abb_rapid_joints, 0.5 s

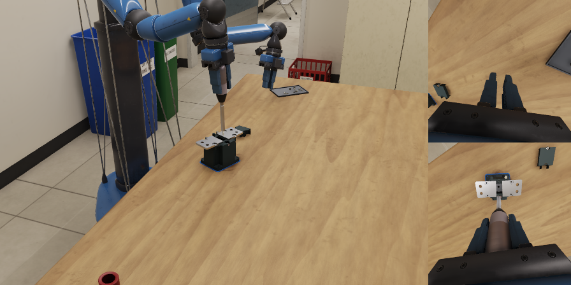R joints -10 45 67 4 -106 -1, 682 -95 269, 8 8 -99, -21 98 6, 35. L joints 39 5 93 18 -105 -48, 405 391 79, 10 -30 -95, 24 93 -27, 16. Torso joints 736. Base. Camera 1642 -910 737, -69 56 -46, 64 77 -2
T_ROB_R: MoveAbsJ [-10.0,44.9,66.7,3.9,-105.6,-0.7], vmax, fine, tool0;
T_ROB_R: g_MoveTo 34.9;
T_ROB_L: MoveAbsJ [38.5,5.1,93.2,18.0,-104.7,-47.8], vmax, fine, tool0;
T_ROB_L: g_MoveTo 15.7;
Set_torso [735.9];
Set_base [0.0,0.0,0.0];

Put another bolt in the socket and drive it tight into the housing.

T_ROB_R: MoveAbsJ [-10.0,47.8,59.1,0.8,-101.3,-2.5], vmax, fine, tool0;
T_ROB_R: g_MoveTo 26.4;
T_ROB_L: MoveAbsJ [42.4,10.0,85.6,9.8,-99.2,-94.0], vmax, fine, tool0;
T_ROB_L: g_MoveTo 13.7;
Set_base [0.0,0.1,0.0];
